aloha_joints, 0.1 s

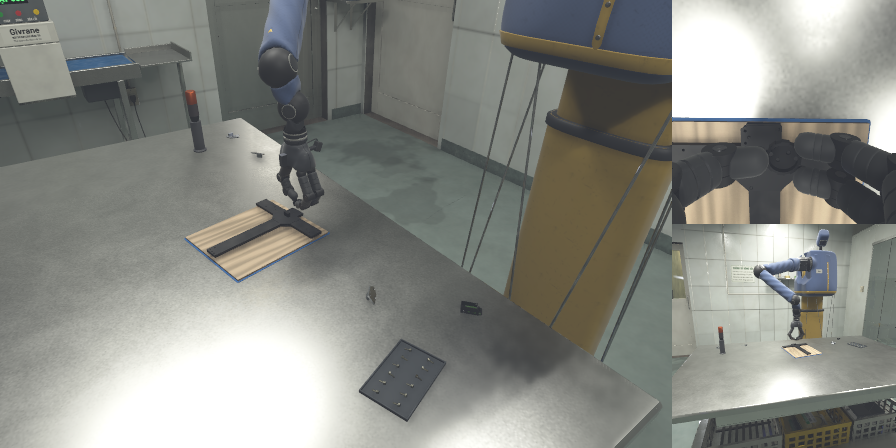R joints 69 62 -111 108 -55 -20 34, 547 -432 61, -1 0 -100, -12 99 0, 19, tips 0 -24 159, 15 17 160, -15 19 161. Torso joints 935. Base. Camera 1065 495 669, -48 -69 -54, -82 57 0
[1.210, 1.084, -1.940, 1.878, -0.956, -0.357, 0.596, 0.13, 0.000, -0.024, 0.159, 0.015, 0.017, 0.160, -0.015, 0.019, 0.161, 0.935, 0.000, 0.000, 0.000]

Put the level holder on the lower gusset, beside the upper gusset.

[1.207, 1.107, -1.921, 1.826, -0.950, -0.320, 0.805, 0.03, 0.000, -0.020, 0.157, 0.015, 0.013, 0.158, -0.015, 0.015, 0.159, 0.935, 0.000, 0.000, 0.000]
